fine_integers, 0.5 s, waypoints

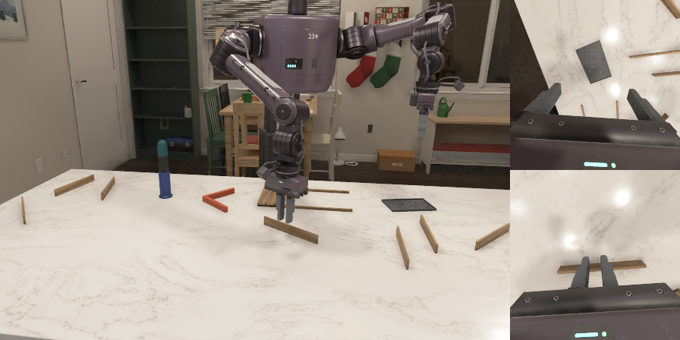R 598 -183 828, 0 -1 -100, -81 -59 1, 18. L 465 300 1016, -1 -1 -100, 82 -57 0, 110. Base. Camera 1553 -484 1273, -93 21 -30, 22 98 0
59819,-18306,82769,27880,-14229,54,1760,46511,30004,101599,27773,14518,-185,11000,0,0,0

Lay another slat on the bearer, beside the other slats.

59526,-19213,82809,27956,-14307,38,1760,46180,28990,102109,27849,14521,-36,11000,-132,-296,-11
